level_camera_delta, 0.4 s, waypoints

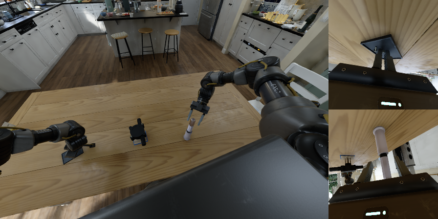R 187 595 379, -39 64 -66, 86 0 -50, 60. L -582 716 227, -60 80 0, 0 0 -100, 9. Base. Camera 1495, 0 78 62, 100 0 0

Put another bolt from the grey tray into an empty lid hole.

L500490500500500500492
